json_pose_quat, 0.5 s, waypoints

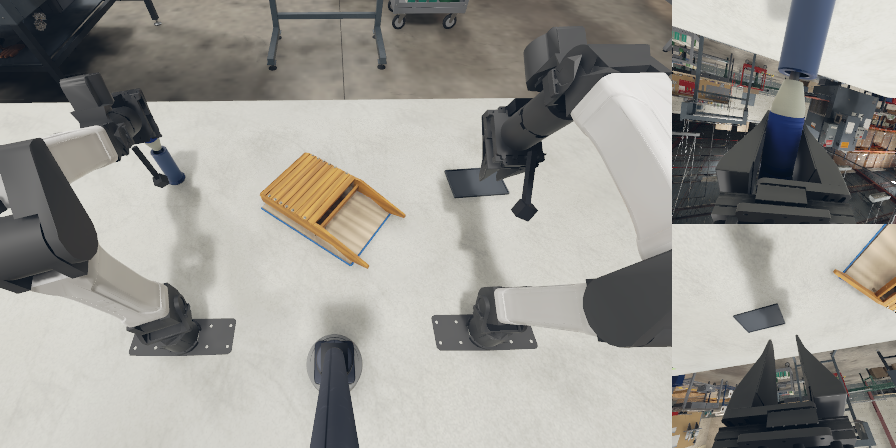R 295 -300 961, 43 1 -90, 0 100 1, 30. L 493 431 916, 89 22 -39, -25 97 -3, 37. Camera -90 -1 1392, 55 -1 -84, -2 -100 0
{"right": {"position": [0.295, -0.300, 0.961], "rotation": [0.220, 0.001, 0.975, 0.004], "gripper": 0.030}, "left": {"position": [0.493, 0.431, 0.916], "rotation": [0.548, -0.114, 0.826, 0.060], "gripper": 0.037}}

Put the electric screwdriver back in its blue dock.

{"left": {"position": [0.494, 0.432, 0.898], "rotation": [0.532, -0.118, 0.837, 0.059], "gripper": 0.026}}
